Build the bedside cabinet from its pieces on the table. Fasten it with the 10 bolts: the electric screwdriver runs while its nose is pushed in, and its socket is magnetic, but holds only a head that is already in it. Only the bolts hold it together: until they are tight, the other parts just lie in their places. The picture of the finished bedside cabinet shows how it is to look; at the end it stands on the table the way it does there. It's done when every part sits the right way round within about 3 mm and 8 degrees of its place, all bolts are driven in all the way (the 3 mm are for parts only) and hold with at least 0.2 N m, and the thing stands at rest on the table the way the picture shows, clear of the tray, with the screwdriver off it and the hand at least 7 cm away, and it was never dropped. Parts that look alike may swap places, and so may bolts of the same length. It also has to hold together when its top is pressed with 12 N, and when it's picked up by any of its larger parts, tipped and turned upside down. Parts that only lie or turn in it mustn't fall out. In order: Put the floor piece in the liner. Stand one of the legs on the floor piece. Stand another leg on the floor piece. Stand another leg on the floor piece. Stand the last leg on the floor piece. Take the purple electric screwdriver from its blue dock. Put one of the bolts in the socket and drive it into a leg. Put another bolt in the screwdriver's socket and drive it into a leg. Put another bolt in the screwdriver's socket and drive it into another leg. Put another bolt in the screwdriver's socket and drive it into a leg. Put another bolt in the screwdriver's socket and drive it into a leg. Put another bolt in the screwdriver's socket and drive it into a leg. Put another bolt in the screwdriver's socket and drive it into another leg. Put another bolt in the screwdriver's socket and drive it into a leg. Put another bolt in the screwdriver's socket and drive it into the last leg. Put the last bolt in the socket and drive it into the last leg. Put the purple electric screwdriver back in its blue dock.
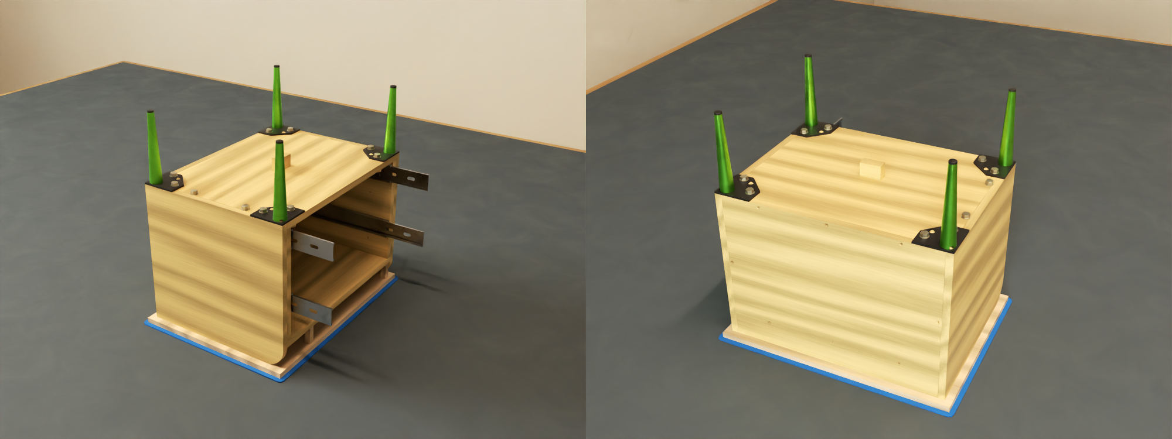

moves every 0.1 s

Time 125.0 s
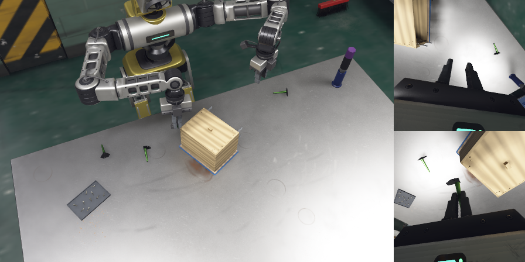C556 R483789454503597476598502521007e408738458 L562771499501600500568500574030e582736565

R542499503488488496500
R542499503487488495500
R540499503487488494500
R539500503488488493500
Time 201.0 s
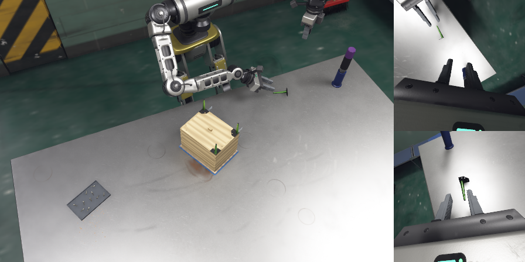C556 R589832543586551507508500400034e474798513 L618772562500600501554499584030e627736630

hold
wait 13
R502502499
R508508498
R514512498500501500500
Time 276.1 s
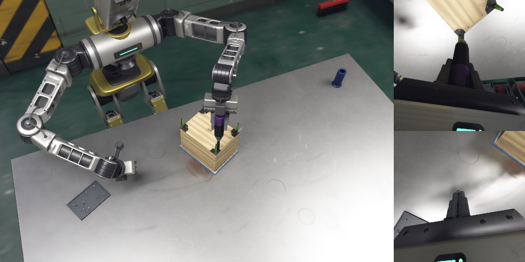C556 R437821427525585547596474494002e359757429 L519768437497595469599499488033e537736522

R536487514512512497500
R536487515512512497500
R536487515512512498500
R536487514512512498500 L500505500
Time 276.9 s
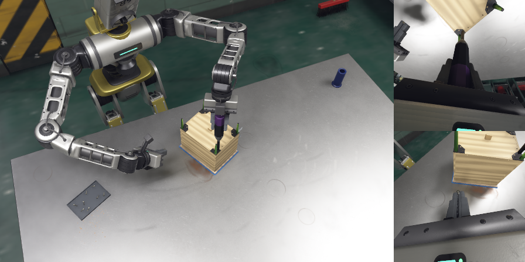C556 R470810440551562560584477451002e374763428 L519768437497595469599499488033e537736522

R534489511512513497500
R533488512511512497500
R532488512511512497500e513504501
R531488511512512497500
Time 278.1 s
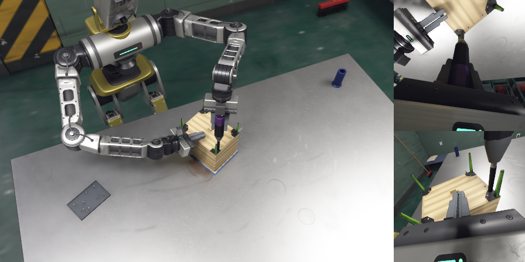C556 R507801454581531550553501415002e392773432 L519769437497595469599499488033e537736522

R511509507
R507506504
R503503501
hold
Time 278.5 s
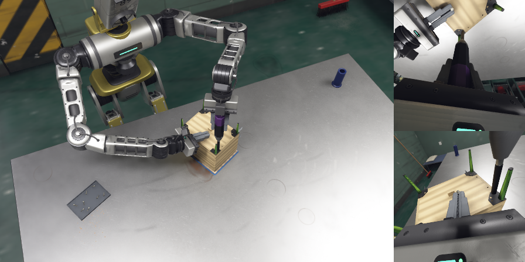C556 R511804456581532550552501415002e395774433 L519769437497595469599499488033e537736522

hold
hold
L500504500
hold
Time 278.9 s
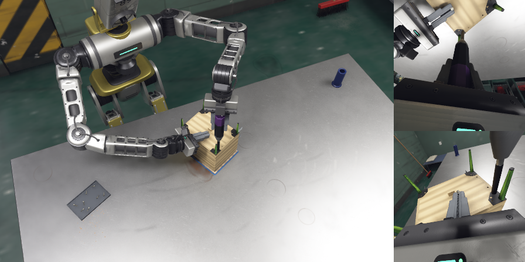C556 R510804456581532550552501415002e395774433 L519769437497595469599499488033e537736522

hold
hold
L500505500
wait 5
L501505500
hold
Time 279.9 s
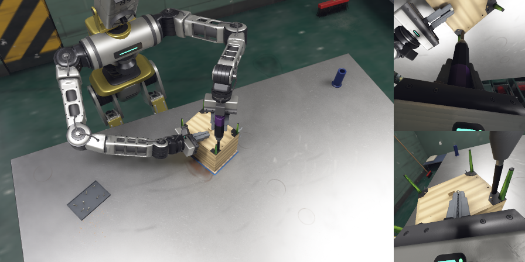C556 R510804456581532550552501415002e395774433 L519769437497595469599499488033e537736522

hold
hold
hold
Le499522494
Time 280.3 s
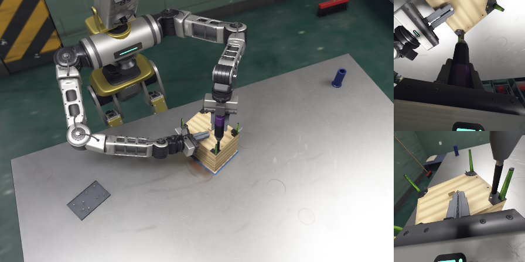C556 R510804456581532550552501415002e395774433 L519769437497595469599499488033e537736522

R500502500
R501507499
R501509499
R500509500
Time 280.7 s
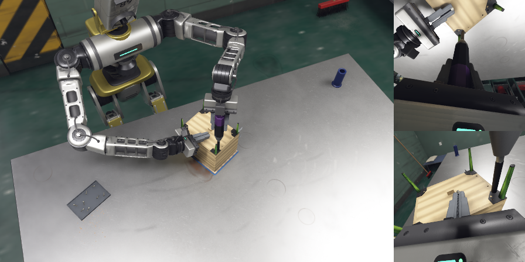C556 R511805456581530550552500415002e395776433 L519769437497595469599499488033e537741520

R500511500
hold
R500511500499500502500 L501505499
hold
hold
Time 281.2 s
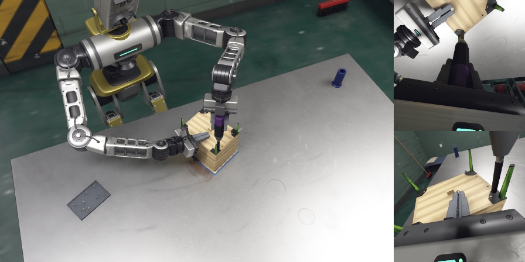C556 R511805456582529550552500415002e395778434 L519769437497595469599499488033e537741520

Re500505502
L501503499
L501500499
L501497500
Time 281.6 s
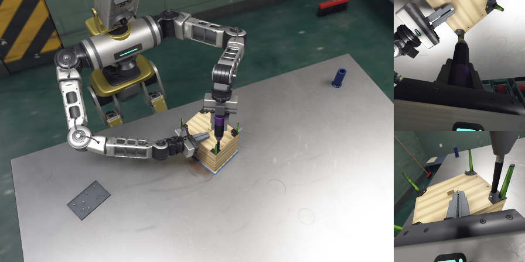C556 R511805456582529550552500415002e395779434 L519768437497595469599499488033e537741520

L501496500
L501493500
L500488500
L500488500
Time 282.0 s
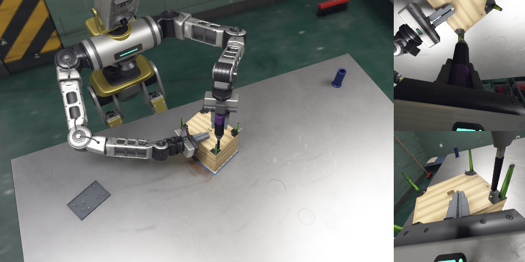C556 R511805456581529550552500415002e395779434 L519766438497595470599499488033e536740520

L500493499
L501496499
hold
hold
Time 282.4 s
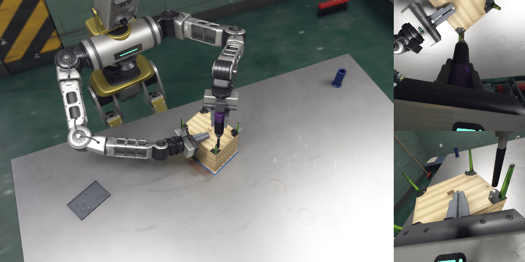C556 R511805456581529550552500415002e395779434 L519764437497595470599499488033e536739519

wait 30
R500509501
R500503501
R499498500
R498493500
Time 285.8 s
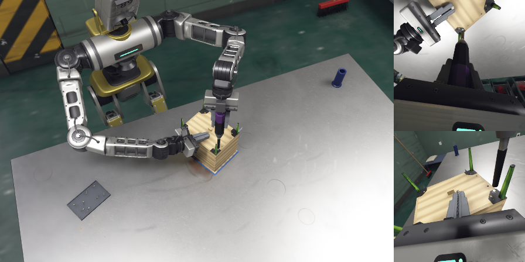C556 R510805456581531550552500415002e395777433 L520764437497595470599499488033e536739519

R493488497
R486487492
R479489487500500499500
R474491485501500498500
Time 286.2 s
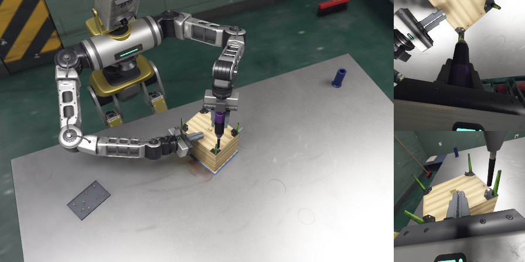C556 R503800451581531549552500415002e389774431 L519764437497595470599499488033e536739519

R467496485503500496500
R461500483504500494500
R456503481505499492500
R455504481505499492500
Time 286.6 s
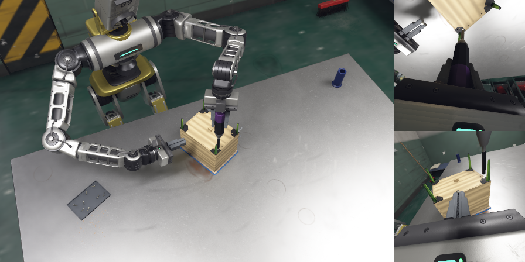C556 R485800444584520551552500415002e372780433 L519764437497595470599499488033e536739519

R458504483505500493500e466510510
R464504486504500493500
R480503494503499494500
R503501506
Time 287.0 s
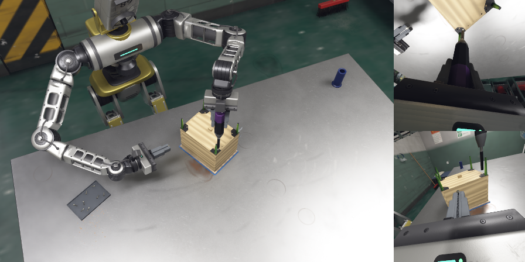C556 R473801440585509552553500415002e360784437 L519764437497595470599499488033e536739519

R515499511501500499500
R512499507
R505500503 L498492500
L496481500
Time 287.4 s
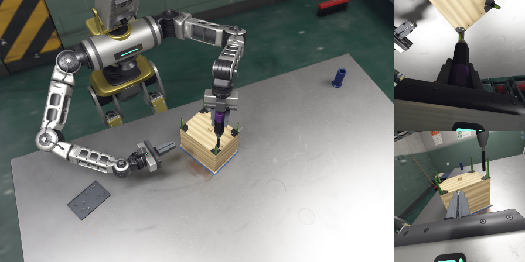C556 R478801442585508552552500415002e363785437 L519763437497595470599499488033e535738519

L485478500
L467483500
L454489501
L449492501e488491487
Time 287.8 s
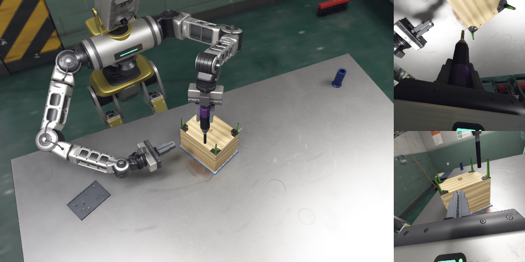C556 R478801442585508552552500415002e363785437 L504756437497595470599499488033e532734515

L449492501
L449492501
L453493501
L462493501
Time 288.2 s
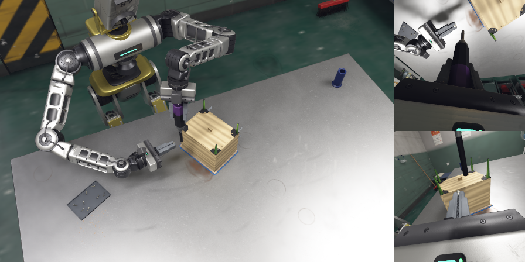C556 R478801442585508552552500415002e363785437 L482753438497595470599499488033e524730508

L474495501
L487497500
L495498500
Le500497502
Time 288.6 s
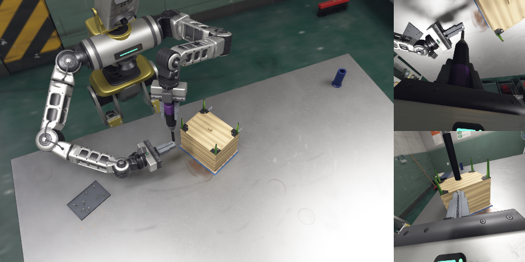C556 R478801442585508552552500415002e363785437 L477752438497595470599499488033e521729505

hold
hold
R500500500
hold
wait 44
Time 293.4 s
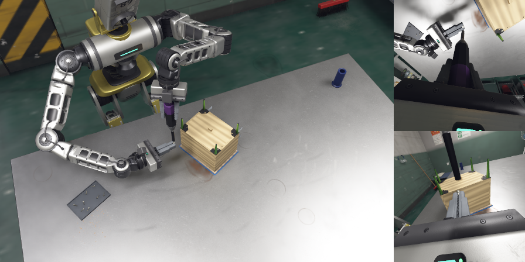C556 R478801442585508552552500415002e363786437 L477752438497595470599499488033e521728505

R500499500500500500508
R501495499
R501489497
R501488496
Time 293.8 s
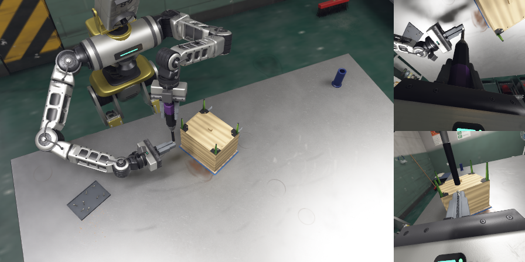C556 R478798441585509552552500415002e364784436 L477752438497595470599499488033e521728505

R501489497
R501492498
R500494499
R499495499
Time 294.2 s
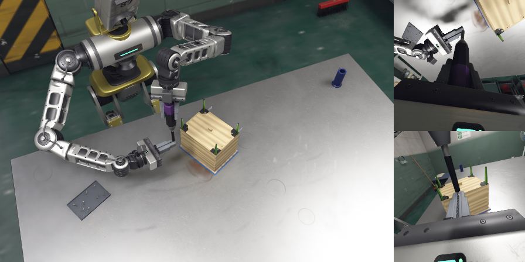C556 R478794441585509552552500415002e364783435 L477752438497595469599499488033e521728505

R500495499
R500494500
R500493501500500499500
R500493501502500496500
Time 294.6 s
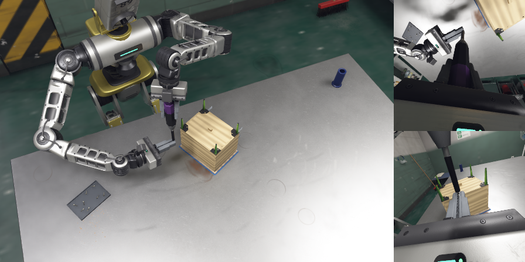C556 R478793441585509552552500415002e363782435 L477751438497595469599499488033e521728505

R501493501503500494500
R501494500503500494500
R501495500503500495500
hold
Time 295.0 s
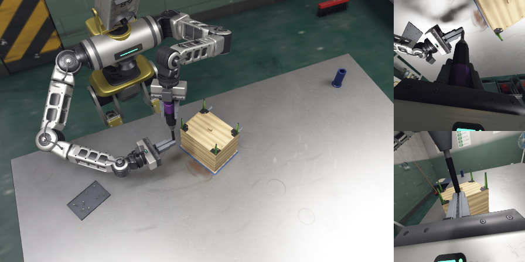C556 R478792440585501552552500415003e364785436 L477751438498595469599499488033e521728505

hold
R500497501
hold
R500501500
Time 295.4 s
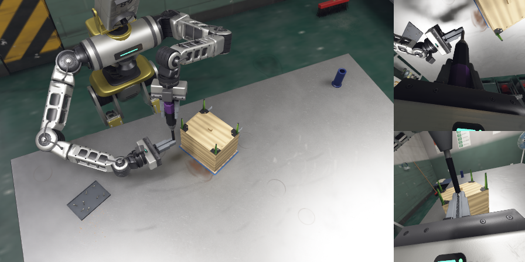C556 R478792441586501552552500414003e364785437 L477751438497595469599499488033e521728505

R500504500 L499504500
R500503501
hold
hold
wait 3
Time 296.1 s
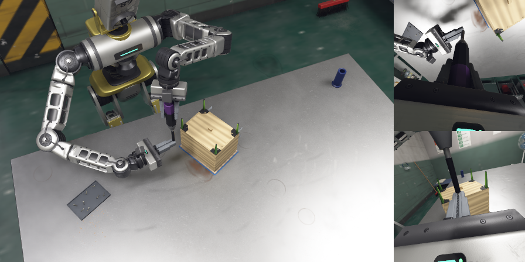C556 R478793441585501552552500415002e364786437 L477752438497595470599499488033e521728505

hold
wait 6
R500499500500500499514
R500499500500500499510
hold
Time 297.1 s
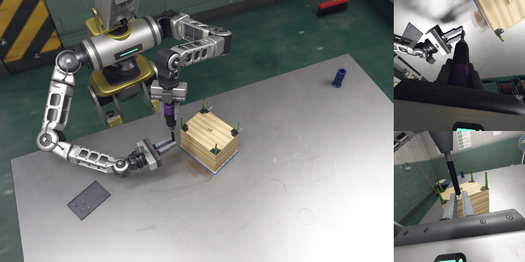C556 R478793441585500552552499415012e364786437 L477752438497595470599499488033e521728505

hold
R499503500
R496505498
R489507494499499501500 L501494501
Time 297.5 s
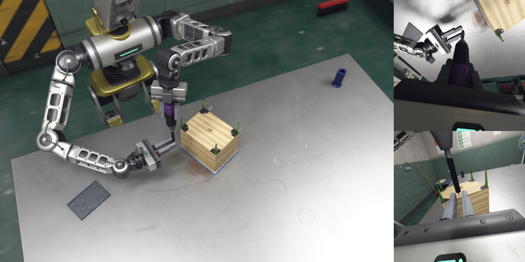C556 R477794440585500552552499415012e364787437 L477752438497595470599499488033e521728505

R480506488497498502500 L503485501
R474506487494496503500 L511482501
R474508489489493504500 L527490502
R476510490486491505503e495483493 L542500504
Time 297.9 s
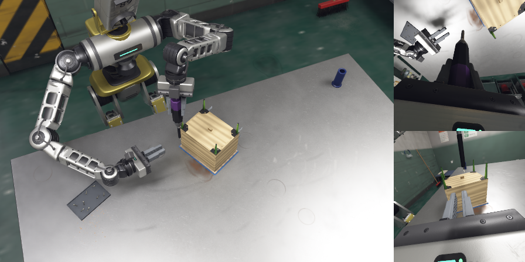C556 R466798435581511558559492420012e359783437 L485747438497595470599499488033e522727507

R477510491486490505500 L550506505
R475511491486490506496 L551506505
R474512491485490506500 L550506504
R473511489485490505500 L550506504500500500500e515506518
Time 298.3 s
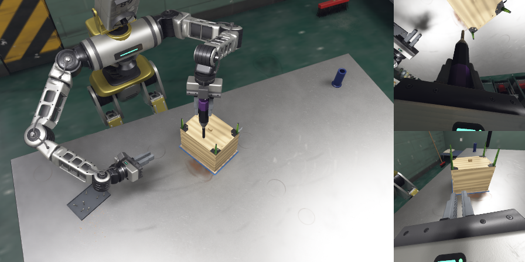C556 R455803430569532565572481433011e357776434 L508751440497595470599499487033e531732516

R473512489486490505500 L549507504
R472512489486491506500 L542510503
R471512488485491506500 L525518502
R471513487485490505500 L511521501
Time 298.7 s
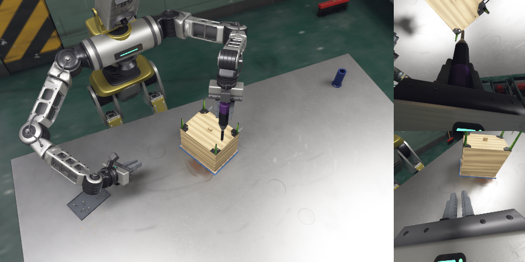C556 R442808425556552565582474449011e355772433 L523758441497595470599500487033e536736522

R471513487486490505500 L503516500
R471512486486491506500 L500510500
R471511486485491506500 L498506500
R470512486485490506500 L499503501
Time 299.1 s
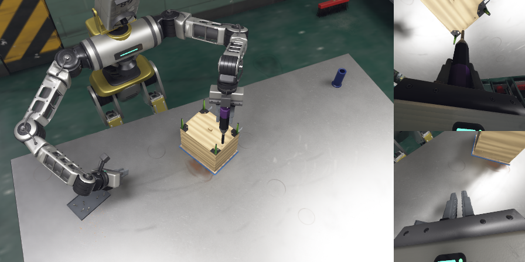C556 R430813420544567559590472465011e352768433 L524762441497595470599499487033e538739523

R470512486486490505500
R470511486486491505500e490490502
R470511486485491506500
R471511486485491506500
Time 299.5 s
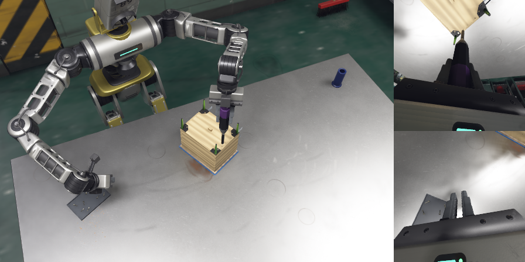C556 R415819412527584546596476488011e347764435 L524763441497595470599499487033e538739523

R472511486486490505500
R472510485486490505500
R472510486485491506500
R473509486485491506500
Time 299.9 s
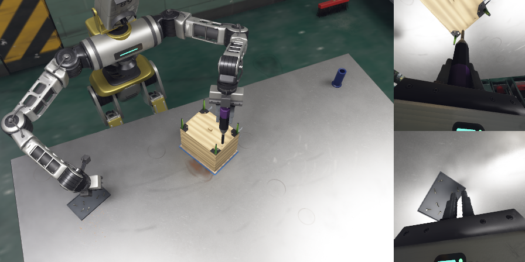C556 R403823406514595529598483507011e342762437 L524763441497595470599499487033e538739523

R474509486486491505500
R475509486486491505500
R476509487486491506500
R479510488486491505500
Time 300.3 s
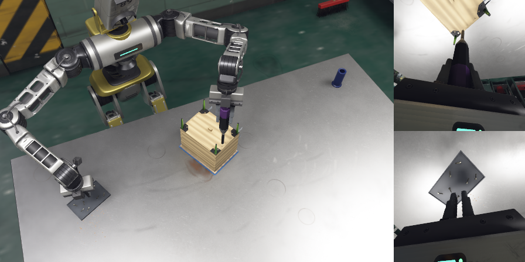C556 R392827400503600509597495523011e336761440 L524763441497595470599499487033e538739523

R483515490489493504500
R487517493493495503500
R494512496
R499505499
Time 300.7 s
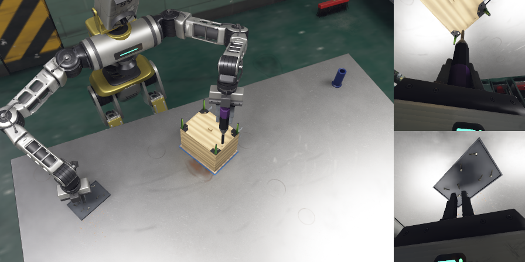C556 R387833397500600501595500530011e334761442 L524763441497595470599499487033e538739523

R500502501499500500500
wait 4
R500499500
hold
hold
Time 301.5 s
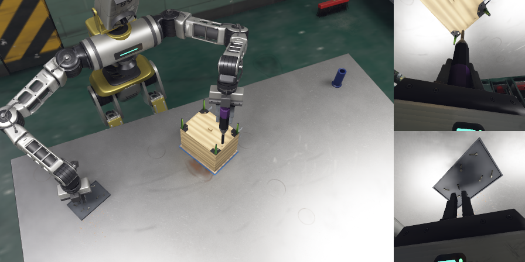C556 R387833397500600500595500530011e334761442 L524763441497595470599499487033e538739523

hold
R500500500
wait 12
R500501500 L500499500
R500509500 L500502500
R500516500 L500506500
R500516500 L500506500
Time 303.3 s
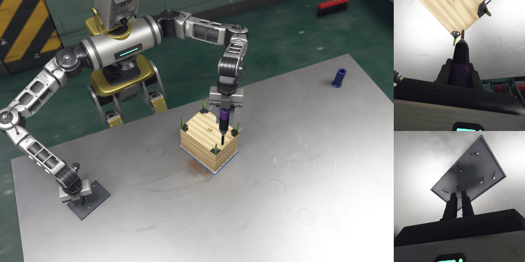C556 R387838397499600500596500530011e334762442 L524765441497595470599499487033e538740523

R499513501 L500503500
R499510501500501500500 L500501501
R500508500 L500501501
R501505500500500500500 L500502500
